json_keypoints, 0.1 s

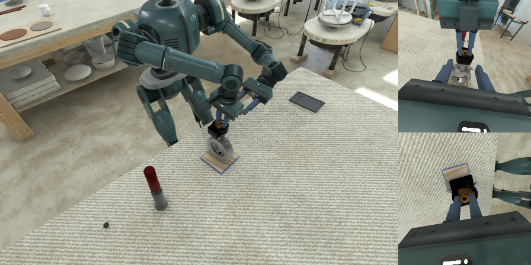R 512 -131 216, -17 -2 -98, -98 -12 18, 20. L 511 -41 233, 0 -95 -31, -100 0 0, 52. Base. Camera 974 -567 836, -56 40 -73, 63 78 -5
{"right": {"points": [533.2, -128.3, 333.7, 531.7, -128.3, 212.1, 492.9, -133.0, 219.1]}, "left": {"points": [510.9, 72.8, 269.9, 474.7, -41.4, 232.8, 546.9, -41.4, 233.0]}, "base": [0.0, 0.0, 0.000]}

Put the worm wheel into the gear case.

{"right": {"points": [533.2, -128.3, 330.6, 527.6, -128.9, 209.8, 497.3, -132.5, 215.2]}, "left": {"points": [510.6, 72.9, 270.1, 474.4, -41.2, 233.1, 546.6, -41.3, 233.3]}, "base": [0.0, 0.2, 0.000]}
